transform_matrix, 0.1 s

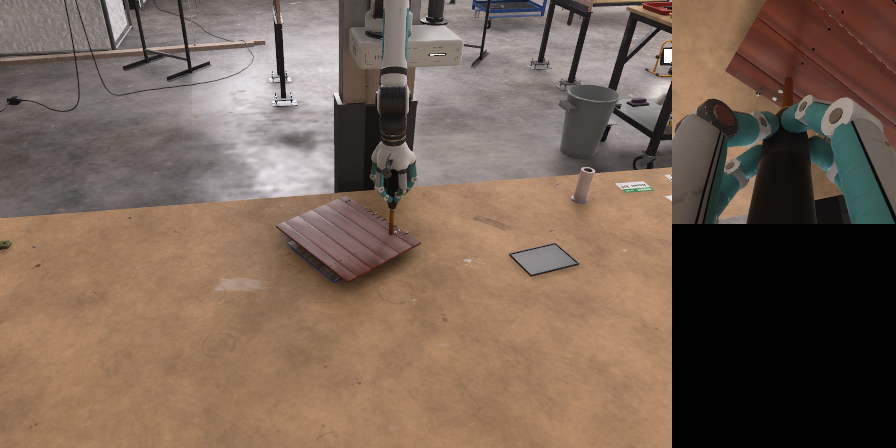R 604 -93 168, -3 7 -100, -97 -23 1, 27, tips 0 -20 146, 17 -12 146, 16 16 145, -9 21 145, -21 -1 145. Base. Camera 1743 -397 864, -82 11 -56, 14 99 0
matrix: 0.232 -0.972 -0.026 0.604 -0.970 -0.233 0.067 -0.093 -0.071 0.010 -0.997 0.168; gripper: 0.027; thumb: 0.000 -0.020 0.146; index: 0.017 -0.012 0.146; middle: 0.016 0.016 0.145; ring: -0.009 0.021 0.145; little: -0.021 -0.001 0.145
base: 0.000 0.000 0.000

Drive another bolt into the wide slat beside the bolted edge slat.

matrix: 0.230 -0.973 -0.032 0.600 -0.970 -0.232 0.067 -0.092 -0.072 0.015 -0.997 0.156; gripper: 0.013; thumb: 0.000 0.004 0.131; index: -0.014 0.004 0.122; middle: -0.007 -0.009 0.123; ring: 0.006 -0.008 0.123; little: 0.011 0.002 0.123
